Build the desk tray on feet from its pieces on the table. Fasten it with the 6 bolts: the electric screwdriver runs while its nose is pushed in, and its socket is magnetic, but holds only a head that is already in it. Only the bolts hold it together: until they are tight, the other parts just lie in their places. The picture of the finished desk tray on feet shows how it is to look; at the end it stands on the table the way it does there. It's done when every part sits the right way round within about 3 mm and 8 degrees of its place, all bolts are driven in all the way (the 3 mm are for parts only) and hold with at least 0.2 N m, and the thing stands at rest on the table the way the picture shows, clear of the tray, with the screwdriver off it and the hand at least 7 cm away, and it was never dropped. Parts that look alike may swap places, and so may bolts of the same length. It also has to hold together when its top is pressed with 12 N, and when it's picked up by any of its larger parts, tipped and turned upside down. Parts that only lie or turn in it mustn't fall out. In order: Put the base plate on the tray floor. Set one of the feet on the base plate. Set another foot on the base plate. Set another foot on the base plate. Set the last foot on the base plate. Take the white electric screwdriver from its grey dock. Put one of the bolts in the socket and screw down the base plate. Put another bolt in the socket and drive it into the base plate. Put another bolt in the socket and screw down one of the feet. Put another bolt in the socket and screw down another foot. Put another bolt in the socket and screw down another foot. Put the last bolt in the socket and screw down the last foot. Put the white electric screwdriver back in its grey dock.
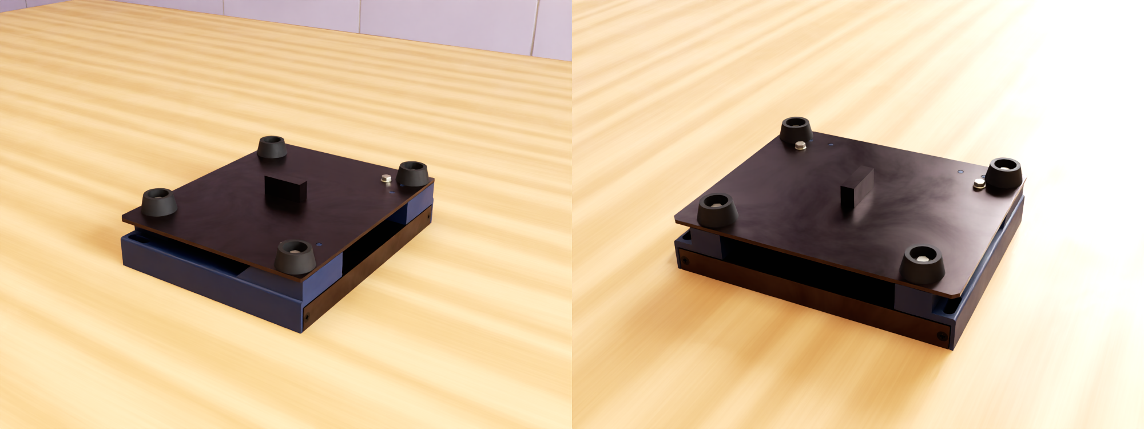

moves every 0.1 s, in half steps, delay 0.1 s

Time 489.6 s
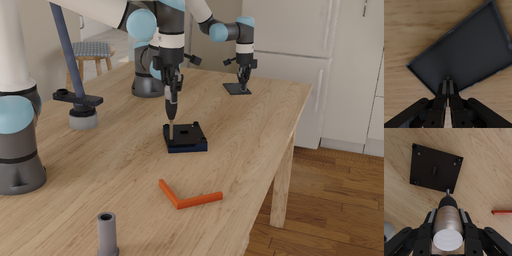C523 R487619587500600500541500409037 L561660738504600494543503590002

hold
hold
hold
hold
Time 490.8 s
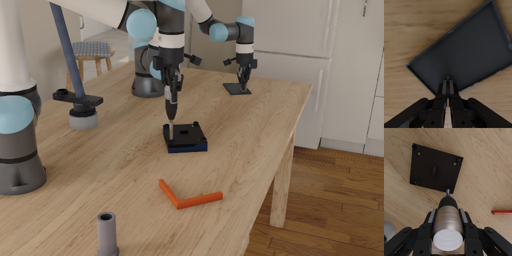C523 R487619587500600500541500409037 L561660738504600494543503590002

hold
hold
hold
hold
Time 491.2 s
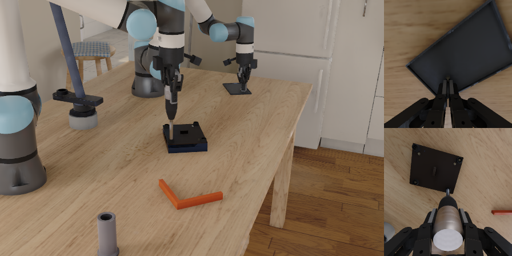C523 R487619587500600500541500409037 L561660738504600494543503590002

hold
hold
hold
hold
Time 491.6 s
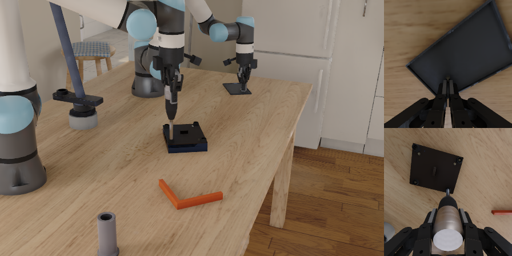C523 R487619587500600500541500409037 L561660738504600494543503590002

hold
hold
hold
hold
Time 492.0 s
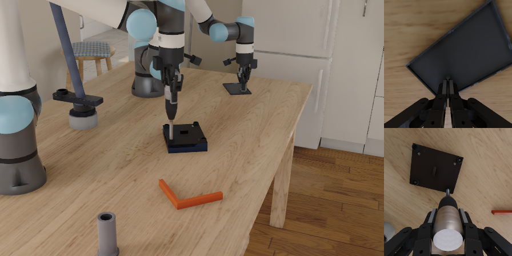C523 R487619587500600500541500409037 L561660738504600494543503590002

hold
hold
L498498499
L498492499
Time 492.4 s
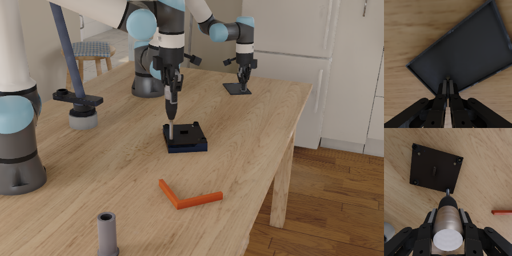C523 R487619587500600500541500409037 L561660738504600494543503590002

L498484496
L493476483499500502500
L488470468496498502500
L479470448493498502500
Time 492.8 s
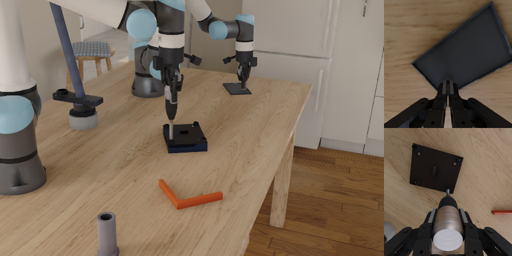C523 R487619587500600500541500409037 L560657736504600494543504590002

L471474430490498505500
L466478417491496508500
L463482409489496506500
L463484406489496506500
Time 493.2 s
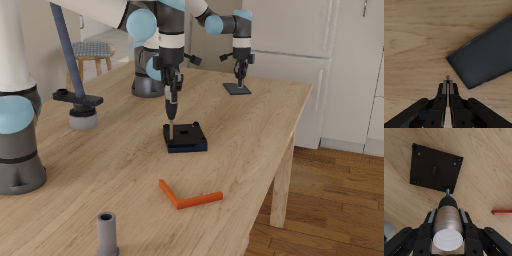C523 R487619587500600500541500409037 L554651722501599489540510591002

L464482407489496509500
L464480407488496511500
L463480409489496512500
L461482408489494512500
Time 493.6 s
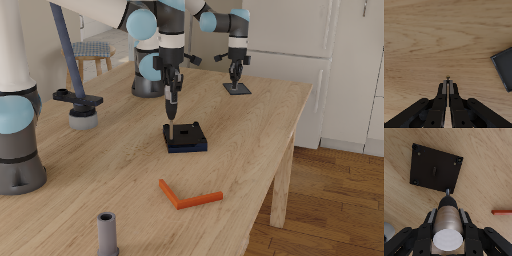C523 R487619587500600500541500409037 L546647702496598482537518591002

L463486406490494515500
L464490407490494518500
L463494409490494521500
L463498406490492523500
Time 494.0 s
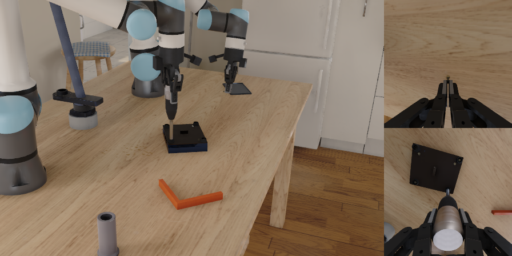C523 R487619587500600500541500409037 L538644681487596476530527591002

L465500406492492525500
L464500405493492526500
L464498405495492527500
L464498405499492528500
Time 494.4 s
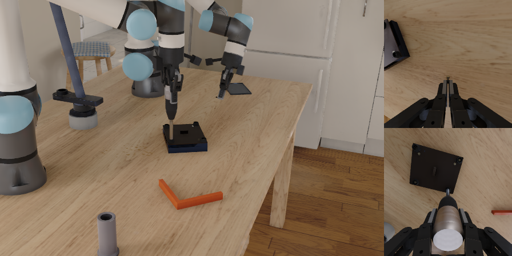C523 R487619587500600500541500409037 L530643661472591470519535591002

L463498406501492530500
L461498405502490528500
L461498405503490530500
L461498408506492529500
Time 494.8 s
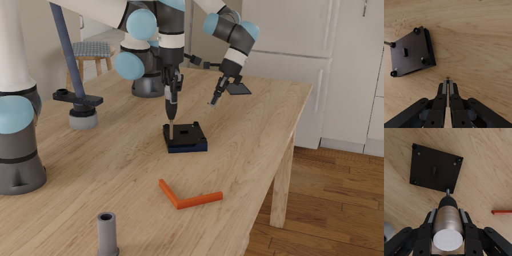C523 R487619587500600500541500409037 L521643640456584470506536593002

L461498410509492529500
L463496409512492529500
L466496409512494529500
L466500409515494529500
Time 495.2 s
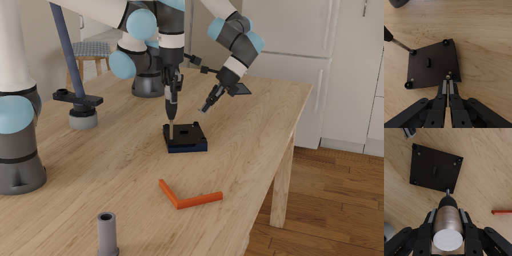C523 R487619587500600500541500409037 L513642620440576473493529596002

L465504416514494526500
L466514430514494520500
L470524447511496515500
R499514502 L475530465505498510500
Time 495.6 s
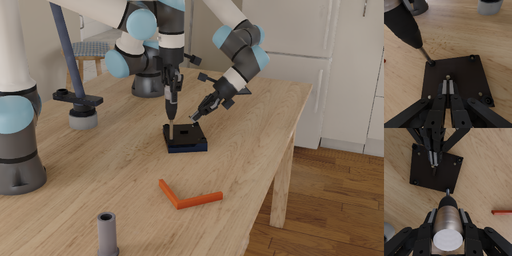C523 R487619587500600500541500409037 L505643602429567479486515598002

L482532481502498504500
L487528491
L490520496
L494510498
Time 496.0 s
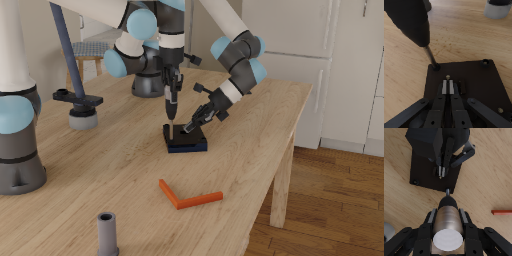C523 R487619587500600499541499409037 L500649597426564480484511598002

hold
hold
hold
hold
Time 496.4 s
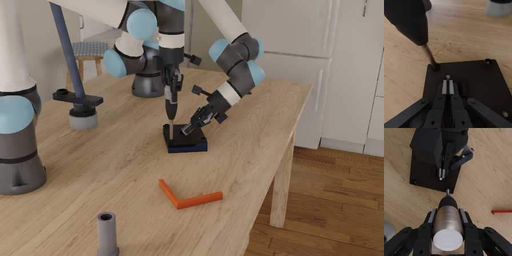C523 R487619587500600499541499409037 L499650597426564480484512598002

hold
L502504501
L502508501
L500510500
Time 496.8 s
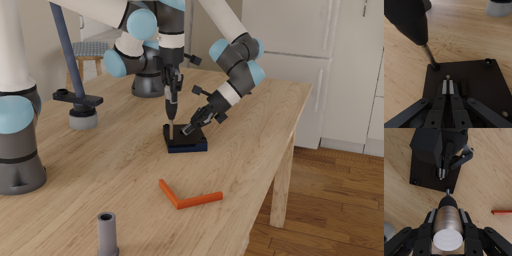C523 R487619587500600499541499409037 L499651597426564480484512598002

L500510500
hold
L499504502
hold
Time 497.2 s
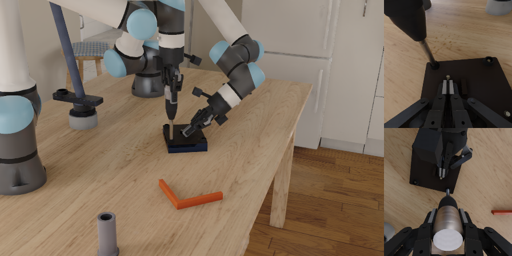C523 R487619587500600499541499409037 L500652597426564480484512598002

hold
hold
hold
hold
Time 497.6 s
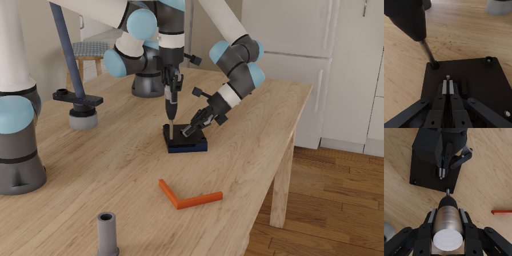C523 R487619587500600499541499409037 L500652597426564480484512598002

hold
hold
hold
hold
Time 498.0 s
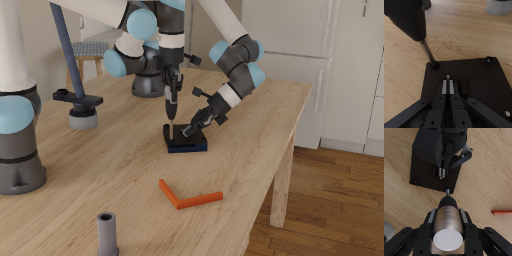C523 R487619587500600499541499409037 L500652597426564480484512598002

hold
hold
hold
hold
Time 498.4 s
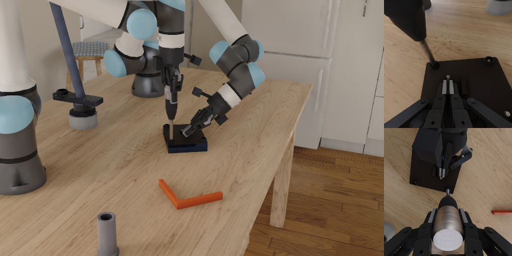C523 R487619587500600499541499409037 L500652597426564480484512598002

hold
hold
hold
hold
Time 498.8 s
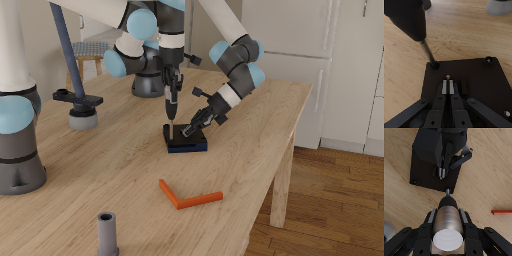C523 R487619587500600499541499409037 L500652597426564480484512598002

hold
hold
hold
hold
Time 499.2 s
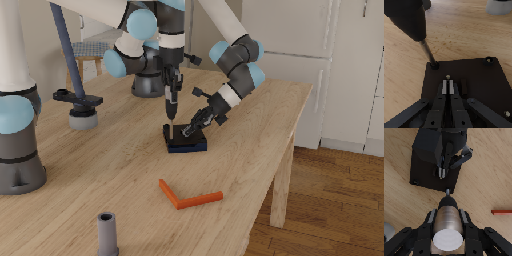C523 R487619587500600499541499409037 L500652597426564480484512598002

hold
hold
hold
hold
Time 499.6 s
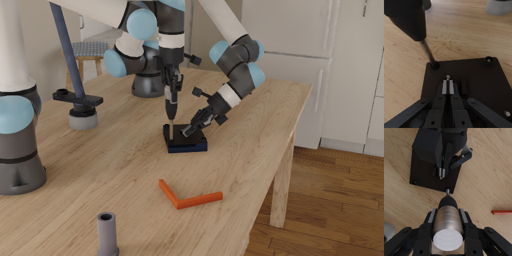C523 R487619587500600499541499409037 L500652597426564480484512598002

hold
hold
hold
hold
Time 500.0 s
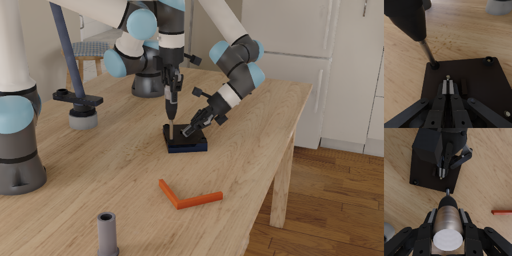C523 R487619587500600499541499409037 L500652597426564480484512598002

hold
hold
hold
hold
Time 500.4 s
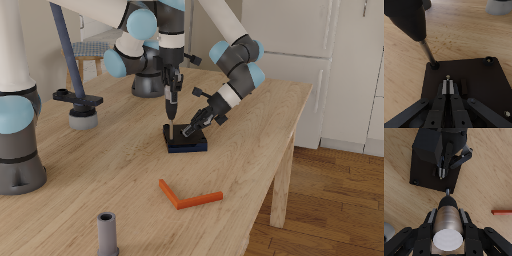C523 R487619587500600499541499409037 L500652597426564480484512598002

hold
hold
hold
hold
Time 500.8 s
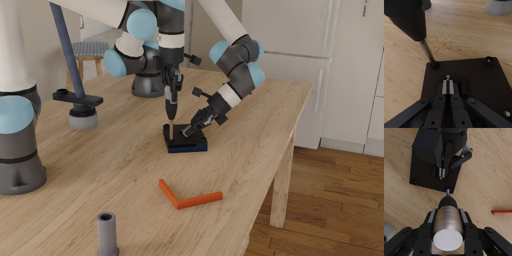C523 R487619587500600499541499409037 L500652597426564480484512598002

hold
R500510500
R500504500
R499494502
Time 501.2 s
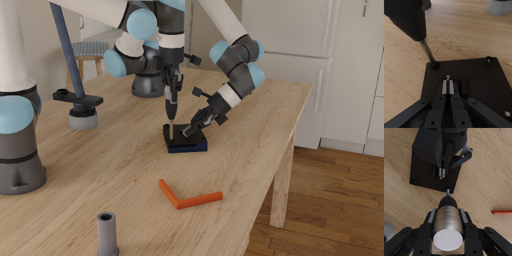C523 R487619587500600499541500409037 L500652597426564480484512598002

R497482500
R499472502
R502460501
R509456508500502500500 L502498501
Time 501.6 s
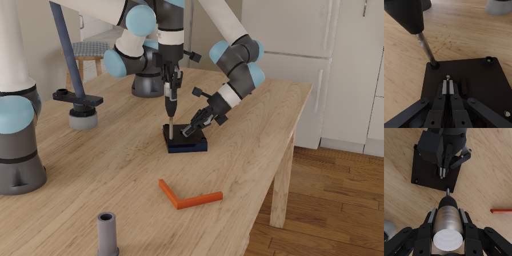C523 R486615587500600500541500409037 L500652597426564480484512598002

R517454517500506500500 L505490504
R527454527500512500500 L512478508502500501500
R536452534500514500500 L521468513500498503500
R544454544500516500500 L532466528502494507500
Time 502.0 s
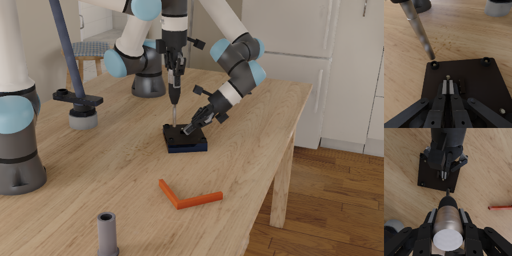C523 R490606590501600500537500407037 L501650598426564480483511598002

R547460549500520500500 L541470541502490513500
R552470550500520500500 L552482556501486517500
R555476553501520498500 L561492567501484520500
R556486554501522498500 L564498572500482524500
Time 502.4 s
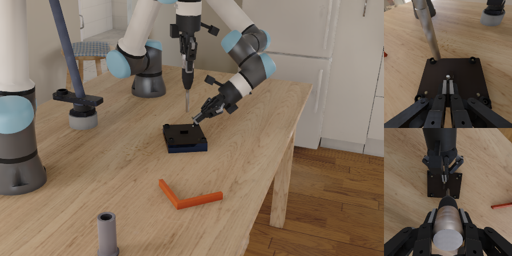C523 R500597601500600499523499403037 L510643606423558474475509596002

R559492557501524498500 L565498575500480524500
R558494556501524498500 L566498576497478524500
R556490557501522498500 L563496577496478523500
R558492559501522498500 L563496577494478522500
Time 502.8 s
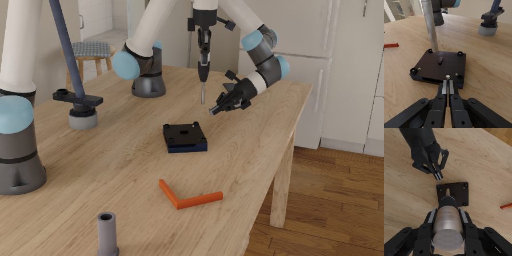C523 R513595613501600499506499400037 L524643623419544461459504591002

R558496556502522501500 L562496572494478522500
R555500553503522500500 L548498558493480520500
R550500552501520498500 L528500538493482517500
R540504543500516497500 L505506515495486512500
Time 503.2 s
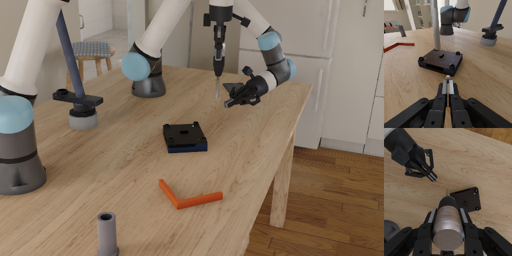C523 R525594625500600500489500401037 L536641638421529446443501582002

R529510528501512498500 L486508495496492507500
R517510514 L479508484
R508510507500502500500 L480506483500498500500
R500506503 L488502489
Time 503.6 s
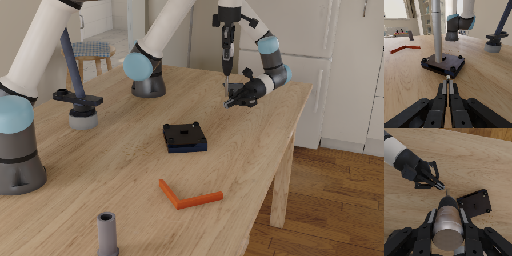C523 R532596632501600500480500402037 L535643638424522439438499578002

hold
hold
hold
hold
